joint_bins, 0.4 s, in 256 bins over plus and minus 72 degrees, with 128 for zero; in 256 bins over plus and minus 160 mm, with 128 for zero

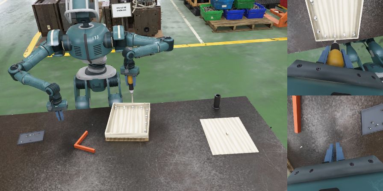R joints 70 41 -86 99 -106 83 54, 457 -175 91, 1 0 -100, 7 -100 0, 8. L joints 77 75 -76 137 -92 94 38, 306 267 210, 0 0 -100, -42 -91 0, 36. Torso joints 404. Base. Camera 1708 281 1035, -84 4 -55, 7 100 -4

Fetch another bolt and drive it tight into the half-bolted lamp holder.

131 109 124 125 128 129 94 21 128 128 128 128 128 128 128 0 128 128 128 128
